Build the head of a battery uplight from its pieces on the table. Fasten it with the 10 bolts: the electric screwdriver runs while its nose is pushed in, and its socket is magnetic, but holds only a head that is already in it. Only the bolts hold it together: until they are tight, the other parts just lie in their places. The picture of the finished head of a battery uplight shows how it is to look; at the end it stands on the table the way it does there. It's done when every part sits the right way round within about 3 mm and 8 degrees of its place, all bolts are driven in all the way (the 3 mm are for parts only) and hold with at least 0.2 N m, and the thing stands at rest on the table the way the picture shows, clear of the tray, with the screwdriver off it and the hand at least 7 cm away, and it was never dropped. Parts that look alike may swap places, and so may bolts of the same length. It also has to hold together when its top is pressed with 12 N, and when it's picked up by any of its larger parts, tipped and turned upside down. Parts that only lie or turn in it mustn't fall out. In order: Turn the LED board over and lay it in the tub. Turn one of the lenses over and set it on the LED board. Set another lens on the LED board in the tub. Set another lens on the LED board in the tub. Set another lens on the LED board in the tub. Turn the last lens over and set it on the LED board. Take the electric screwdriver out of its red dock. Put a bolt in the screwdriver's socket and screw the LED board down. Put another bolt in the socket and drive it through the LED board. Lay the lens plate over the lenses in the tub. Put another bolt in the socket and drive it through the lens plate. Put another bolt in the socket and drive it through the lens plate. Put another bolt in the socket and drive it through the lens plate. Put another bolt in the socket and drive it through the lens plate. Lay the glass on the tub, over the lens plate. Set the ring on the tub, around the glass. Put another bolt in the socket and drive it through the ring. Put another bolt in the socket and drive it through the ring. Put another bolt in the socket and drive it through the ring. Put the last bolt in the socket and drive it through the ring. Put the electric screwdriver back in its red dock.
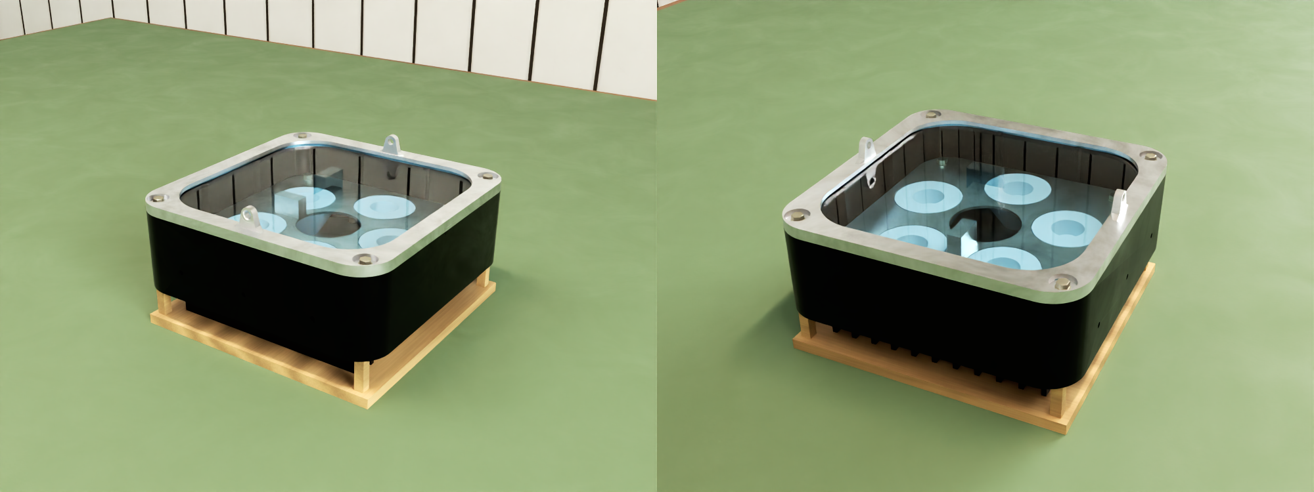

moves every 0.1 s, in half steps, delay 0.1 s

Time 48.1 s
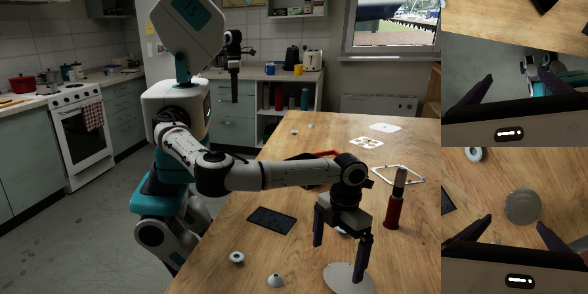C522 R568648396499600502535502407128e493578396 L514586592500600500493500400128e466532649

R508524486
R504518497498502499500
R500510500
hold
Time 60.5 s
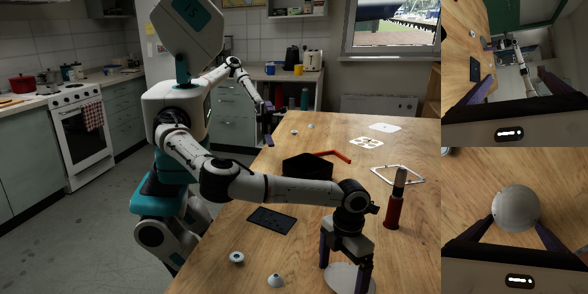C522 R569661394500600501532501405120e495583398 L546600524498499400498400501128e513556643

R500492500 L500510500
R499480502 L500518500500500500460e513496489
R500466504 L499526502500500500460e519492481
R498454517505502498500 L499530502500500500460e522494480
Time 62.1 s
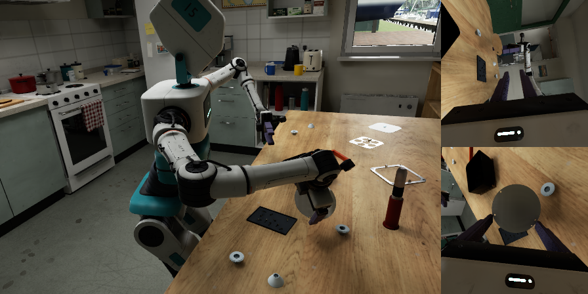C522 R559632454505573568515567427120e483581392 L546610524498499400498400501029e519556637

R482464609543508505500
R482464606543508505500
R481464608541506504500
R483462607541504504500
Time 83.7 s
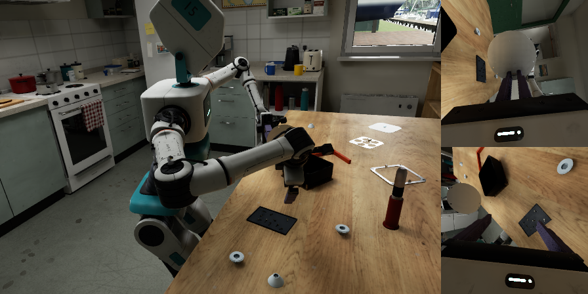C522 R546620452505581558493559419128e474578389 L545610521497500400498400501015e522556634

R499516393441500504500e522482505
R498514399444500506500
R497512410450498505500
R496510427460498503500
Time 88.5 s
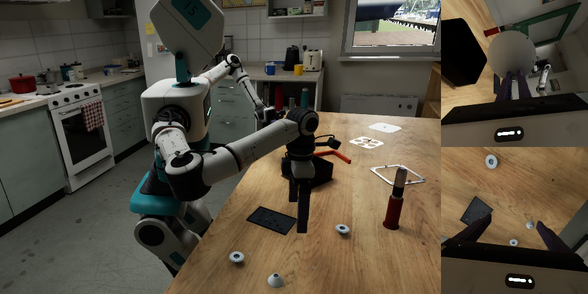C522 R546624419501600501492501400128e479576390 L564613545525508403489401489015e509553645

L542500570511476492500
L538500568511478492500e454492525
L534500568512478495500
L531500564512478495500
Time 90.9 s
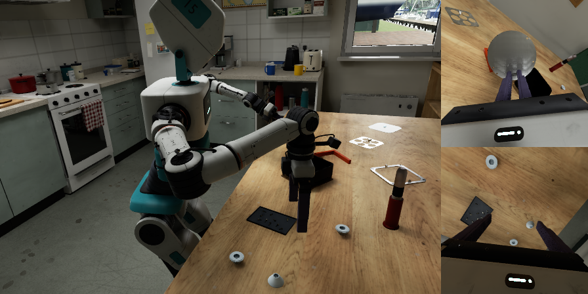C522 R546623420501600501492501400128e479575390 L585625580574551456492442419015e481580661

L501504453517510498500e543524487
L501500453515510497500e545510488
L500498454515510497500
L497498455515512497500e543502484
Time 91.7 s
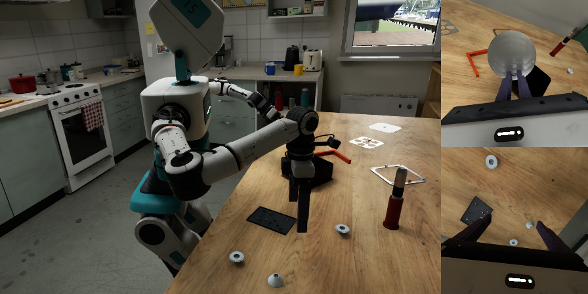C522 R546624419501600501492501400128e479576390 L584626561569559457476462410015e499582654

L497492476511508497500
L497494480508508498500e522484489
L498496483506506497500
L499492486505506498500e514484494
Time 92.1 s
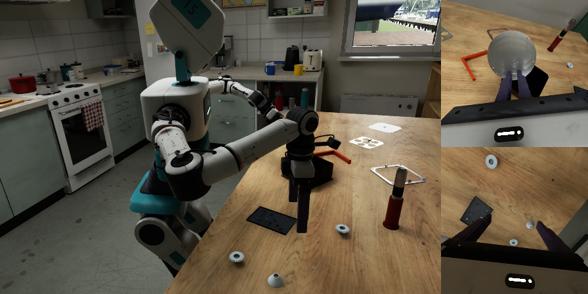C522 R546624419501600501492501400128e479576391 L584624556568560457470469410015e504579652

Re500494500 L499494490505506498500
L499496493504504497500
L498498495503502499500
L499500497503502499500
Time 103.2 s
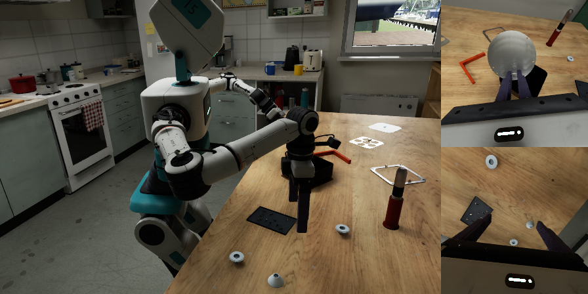C522 R546624419501600501492501400128e479575390 L583624553563566459464479409015e509575649

Re502500501 L499520488535522519500
L499524486542528523500
L495524484545534526500
L495520484544536528500
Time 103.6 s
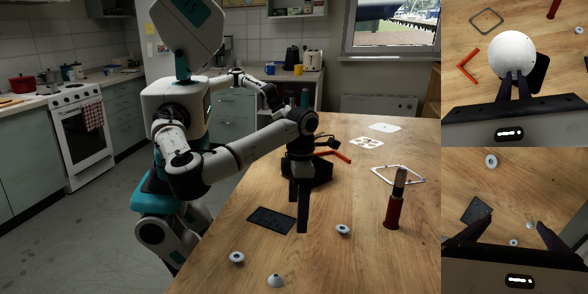C522 R546624419501600501492501400128e479575390 L583630550543586471447498415015e522568638

L495520484540538531500e561468417
Re502498501 L496520486539540533500
L495520488533538531500
L494524490526534528500
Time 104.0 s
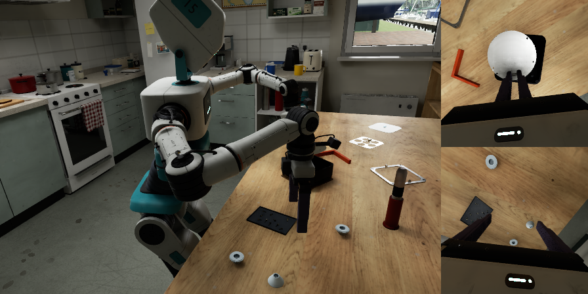C522 R546623419501600501492501400128e479575391 L582634547514599490424504435015e534562619

L496528495520526522500
L498522499513518514500
L497520501507510508500
L499516502
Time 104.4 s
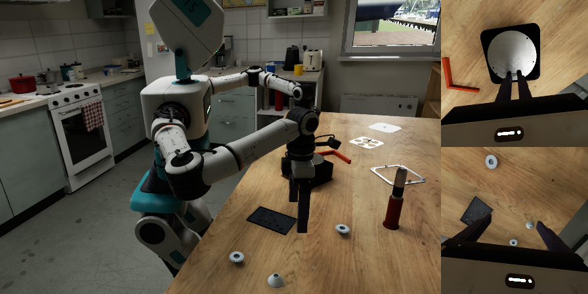C522 R546624419501600501492501400128e479575390 L581640546500600500415500448015e539564609

L499510502500502500500
hold
hold
hold
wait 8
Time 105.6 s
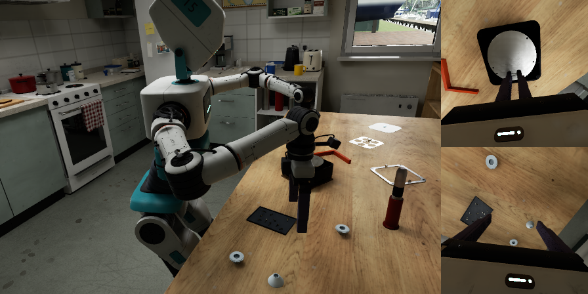C522 R546624419501600501492501400128e479575390 L580641546500600500414500448015e539565609

hold
L502504501
L502510501
L500518500498500499500
L499524502
L499530502
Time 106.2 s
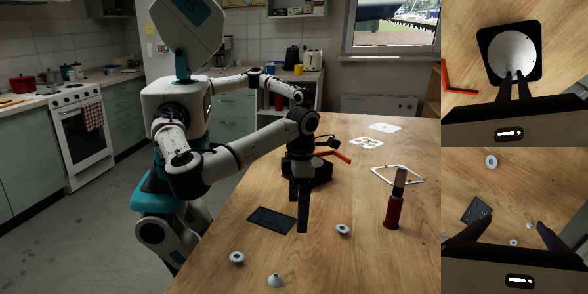C522 R546624419501600501492501400128e479575390 L581644546500600499414500448015e539567610

L500532500
L500532500
L500526500
L500518500
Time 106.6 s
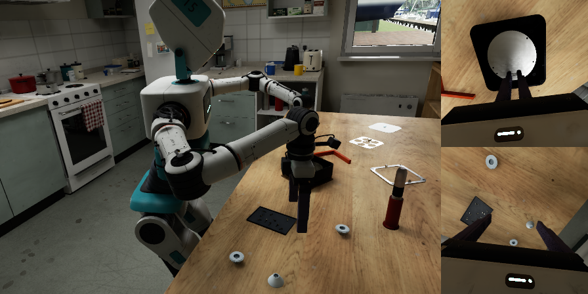C522 R546624419501600501492501400128e479575390 L581651547500600499414500448015e539570609

L501510498
hold
hold
hold
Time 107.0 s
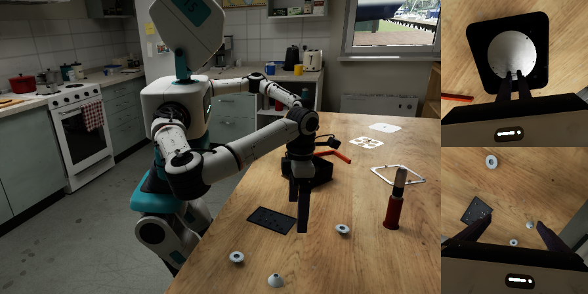C522 R546624419501600501492501400128e479575390 L581653547500600499414500448015e539571609

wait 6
L500500500
L499502502498500499500
L499504502
L499504502
L498506499
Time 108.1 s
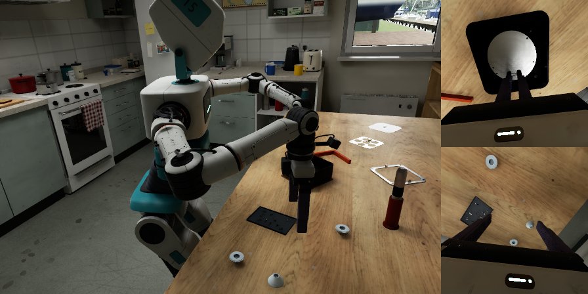C522 R546624419501600501492501400128e479575390 L581653547500600499414500448015e539571610

L498506499
L499504497
L500502500
hold
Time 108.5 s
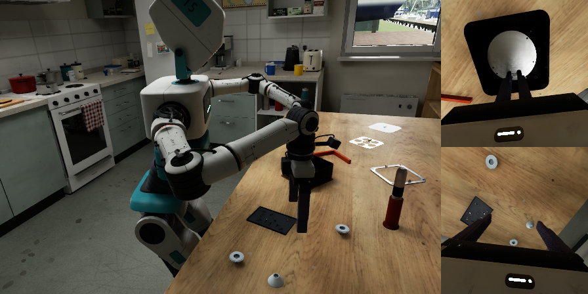C522 R546624419501600501492501400128e479575390 L580654547500600499414500448015e539572610

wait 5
L500502500
hold
L500504500
hold
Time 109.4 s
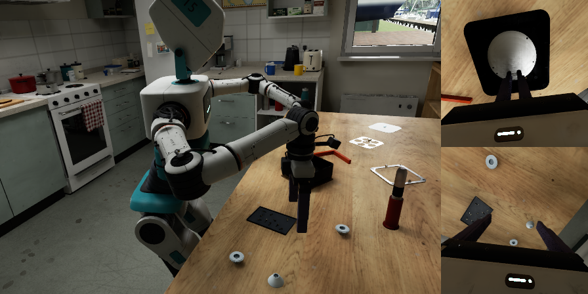C522 R546624419501600501492501400128e479575390 L580655547501600499414500448015e539572610

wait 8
L500504500500500500514
L500504500500500500513
hold
hold
hold
hold
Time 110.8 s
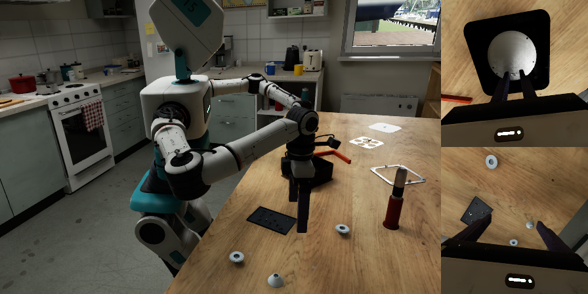C522 R546624419501600501492501400128e479575390 L580655547501600499414500448028e539572610

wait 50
R497504496500502500476 L500500500
R492510489500506500500 L500496500
R481522476500510500460 L499484502
R470536463500514500460 L499470502
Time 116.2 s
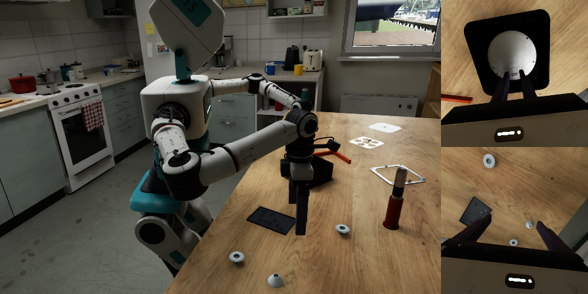C522 R544626417501600501488501401125e475575390 L580653547501600499414500448028e539571610

R459548453500520500460 L499456502e498472504
R452558445500524500460 L500442500
R453562443500526500472 L500438500
R457562449500524500500 L500442500
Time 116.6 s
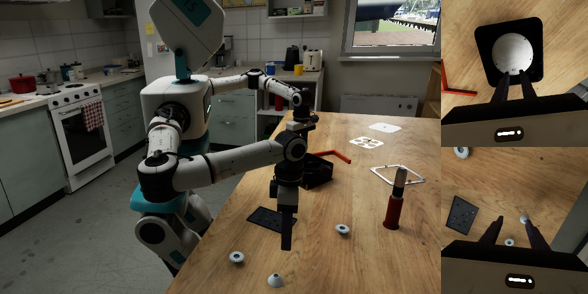C522 R534638405501600501471501404056e461574387 L580642547501600499414500448028e538565611

R467556460500518500500 L500452500
R477550472500512500500 L500466500
R486540483500506500500 L501482498
R492526493 L501492498
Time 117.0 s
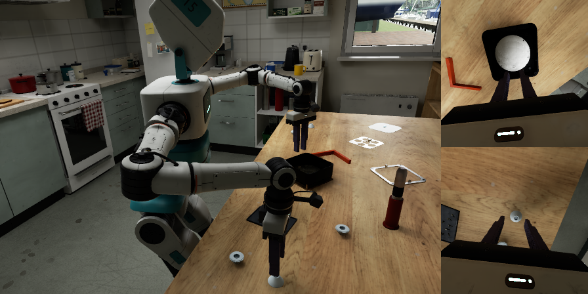C522 R528649399501600501461502408056e455572387 L580634547501600499414500448028e538562611

R496514498
hold
hold
hold
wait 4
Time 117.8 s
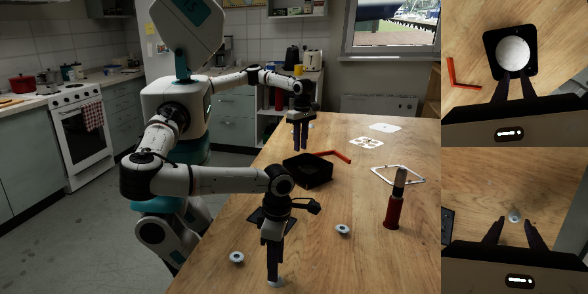C522 R528651399501600501461501408056e455572387 L580633547501600499414500448028e538562611

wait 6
R501506498
R501512498
R503522499
R503530499
R503530499500502500500
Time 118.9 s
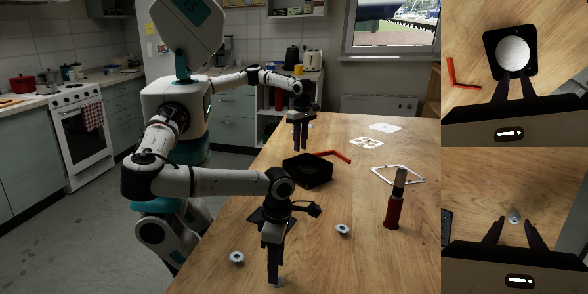C522 R528655398501600501461501408056e456573387 L580633547501600499414500448028e538562611

R501526498
R500520500
R500516500
R500510500
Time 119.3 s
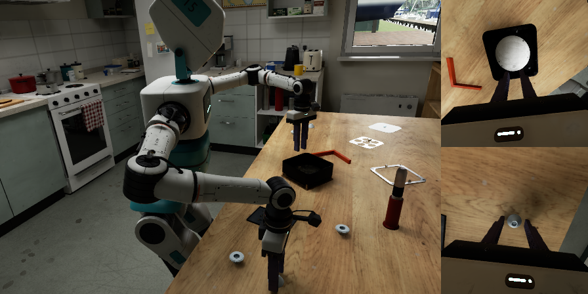C522 R528660398501600501461501408056e457574387 L580633547501600499414500448028e538562611

R500506500
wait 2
R500502500500500500460
R500502500500500500460
R500502500500500500460
hold
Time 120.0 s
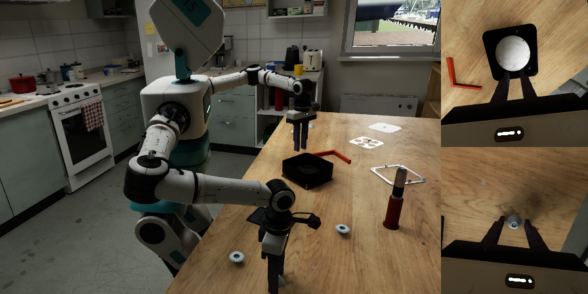C522 R528661398501600501460501408056e457574387 L580633547501600499414500448028e538562611

hold
R500502500500500500460
L500500500
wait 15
L500500500500500500505
R500498500 L498500499496494500500
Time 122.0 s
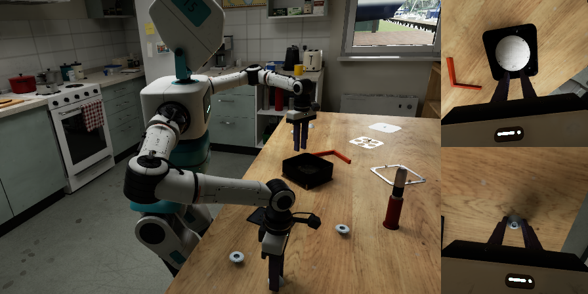C522 R528661398501600501460501408040e457574387 L580633547501600499414500448028e538562611

R500492500 L496498495490484501500
R499476502 L491494495484472505500
R502462505502498501500 L488492493478460506504e485504537
R505454521507498499500 L483490489471446512500
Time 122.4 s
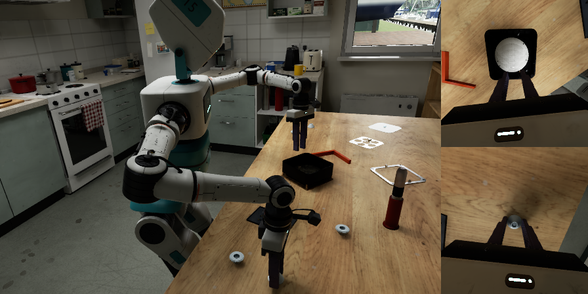C522 R528656399501600501461502408040e456574387 L579632546499599487427491432035e536563617

R508450541514500499500 L481486485466438516503
R513454564523500499500 L480484487464436521500
R519460583530498498500 L480484487463438526500e468518555
R521466596535498498500e518504501 L480484487465440531500
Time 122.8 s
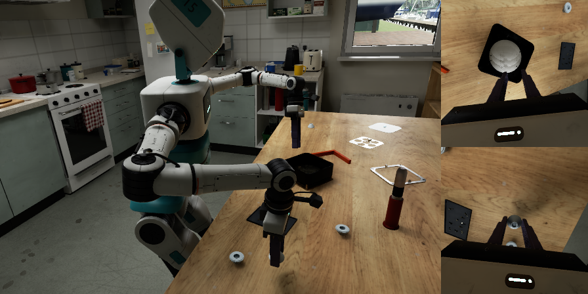C522 R531646412502598518462517409040e457572387 L575629543497592460469462413038e529567629

R523470601540500497500 L480484487465440536505e465522547
R522472607540498497500 L480484487465442540500
R523466610540498497500 L482480488464446542500
R523466610540500497500 L481484490465450547503
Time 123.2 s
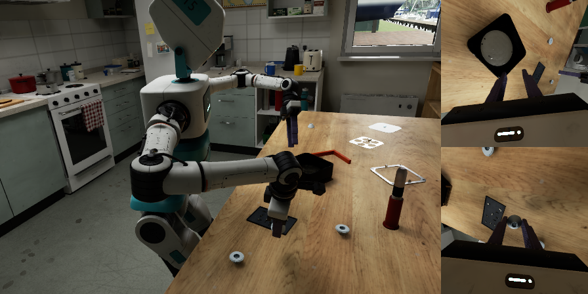C522 R536640435504589545464544418040e462574387 L570625540495577436522438425043e521572639

R523464605541500495500 L481480490466454550505
R523464605541498495500 L481478490467456553500
R524464606540498497500 L481478490465460556503
R527464606540500497500 L481480490466464559500e473520520
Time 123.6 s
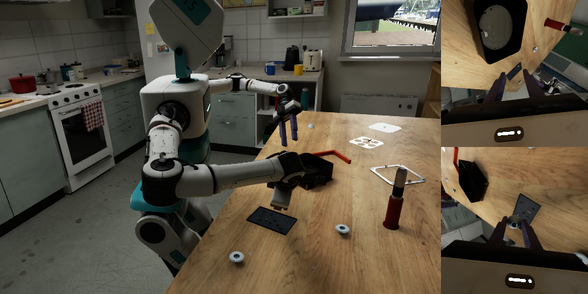C522 R541632458505571570466567434040e468578388 L566621538494555417568441456051e514578645

R525464605541500495500 L482478491467468562500
R524462604541500495500e534522509 L480476491468474564500e477540513
R524462604539500496500 L480478491467478566504e473558508
R526460603539500496500 L481478492467482566500e473566504
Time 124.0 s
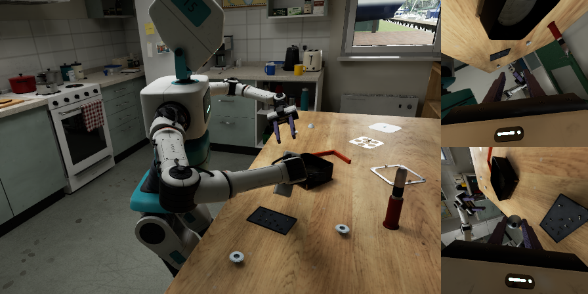C522 R547624481507547588468585458040e476583391 L561616536492529405596476485055e509586648

R525460602541500495500 L481478492468486564500e473566499
R524460599541500495500 L484482487471492557500e479560493
R523458596540500494500 L486484479477496547500e486552488
R520464586536502497500 L488488471485498533500e495544484
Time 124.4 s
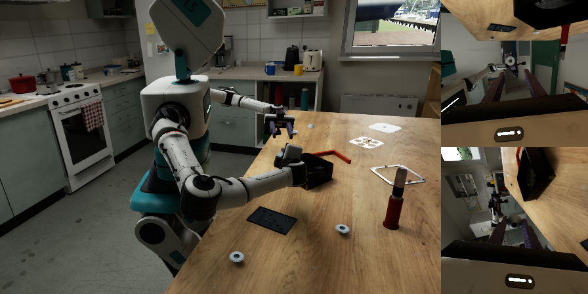C522 R552616504507518598472595485040e486594397 L558611533493505400598517493055e504599647

R516470572530502498500 L490492463490498519500e501538482
R511478551522500496500 L494496460e504532480
R507486533514500496500 L495498463499500502500e507528479
R505494516507502499500 L496498473
